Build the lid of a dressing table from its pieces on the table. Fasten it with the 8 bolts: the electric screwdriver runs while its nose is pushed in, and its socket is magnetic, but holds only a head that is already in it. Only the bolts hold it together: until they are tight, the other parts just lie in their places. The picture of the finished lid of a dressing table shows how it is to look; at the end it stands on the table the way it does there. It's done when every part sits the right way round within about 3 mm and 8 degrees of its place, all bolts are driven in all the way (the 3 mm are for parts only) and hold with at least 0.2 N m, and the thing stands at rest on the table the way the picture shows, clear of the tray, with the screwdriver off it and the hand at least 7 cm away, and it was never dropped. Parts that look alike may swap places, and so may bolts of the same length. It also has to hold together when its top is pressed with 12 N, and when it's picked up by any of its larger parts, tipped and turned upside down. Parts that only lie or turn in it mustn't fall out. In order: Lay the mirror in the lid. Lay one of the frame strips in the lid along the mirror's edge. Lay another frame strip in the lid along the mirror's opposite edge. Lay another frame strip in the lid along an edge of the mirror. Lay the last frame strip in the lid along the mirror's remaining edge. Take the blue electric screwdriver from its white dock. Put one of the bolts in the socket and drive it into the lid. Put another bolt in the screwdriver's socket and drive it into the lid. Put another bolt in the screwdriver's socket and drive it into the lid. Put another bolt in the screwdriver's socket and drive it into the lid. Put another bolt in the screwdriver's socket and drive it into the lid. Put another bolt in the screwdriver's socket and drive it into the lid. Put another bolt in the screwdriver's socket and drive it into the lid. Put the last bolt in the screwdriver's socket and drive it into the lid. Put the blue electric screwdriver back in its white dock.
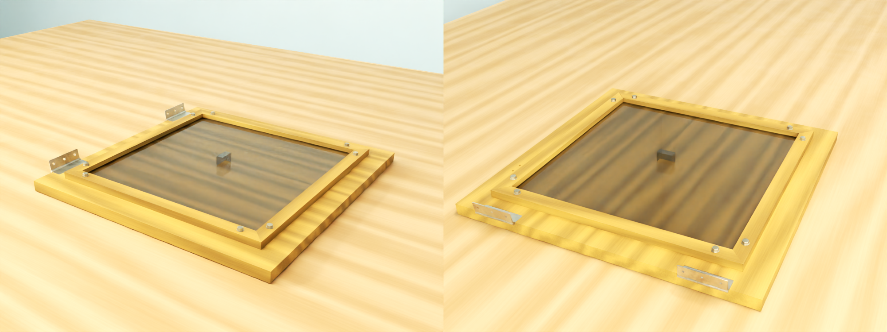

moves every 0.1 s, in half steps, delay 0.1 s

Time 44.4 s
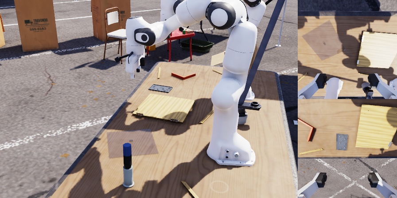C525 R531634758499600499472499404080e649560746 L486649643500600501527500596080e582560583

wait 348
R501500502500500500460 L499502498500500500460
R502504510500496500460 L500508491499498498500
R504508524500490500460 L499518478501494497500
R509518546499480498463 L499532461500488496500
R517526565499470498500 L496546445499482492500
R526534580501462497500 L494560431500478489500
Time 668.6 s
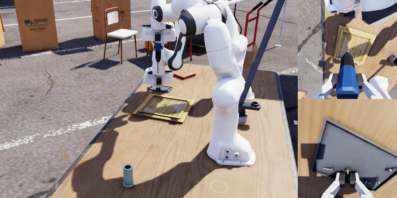C525 R518723767499600500600501508009e587582771 L516635718500600501600500490032e561571606

hold
R500500500
hold
hold
hold
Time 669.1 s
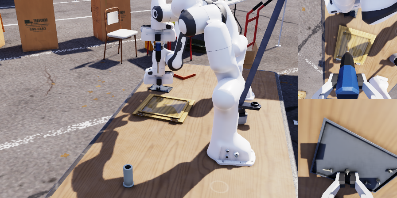C525 R518723767499600500600501508009e587582771 L516635718500600501600500490032e561571606

hold
hold
hold
hold
hold
hold
hold
hold
hold
hold
hold
hold
hold
hold
R500500500500500500491
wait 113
R500492500
R502480499
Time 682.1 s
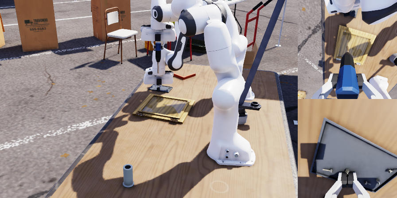C525 R518723767499600500600501508002e587582771 L516635718500600501600500490032e561571606

R502468499500508500500
R502460499499520498500
R502462504499538498500
R503472507500558500500
R506484508500570500500
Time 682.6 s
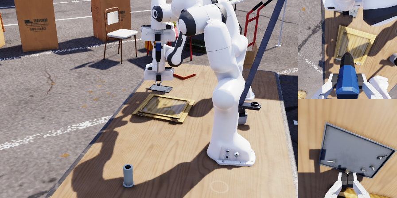C525 R519715767500600500599500487002e593576768 L516635718500600501600500490032e561571606

R505486507500574500500
R505484507500574500500
R506484508500572500500
R507484510502572499500
R506484508502574499500
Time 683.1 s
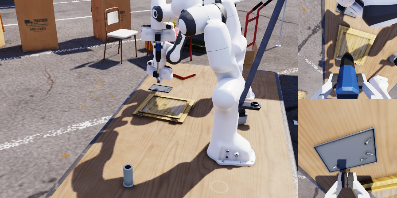C525 R520711770499600500569500427002e596573763 L516635718500600501600500490032e561571606

R506484508500574500500
R506484508500574500500
R506486508500574500500
R502484506502574499500
R503484507501574497500
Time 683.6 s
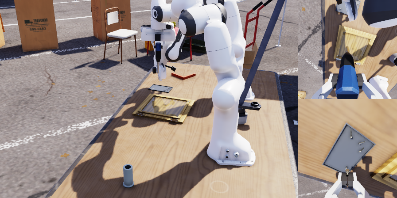C525 R522707772499600500506500400002e599571759 L516635718500600501600500490032e561571606

R503482507500574500500
R504482505497574499500
R506482498494572496500
R503478486483568490500
R502474469471564484500
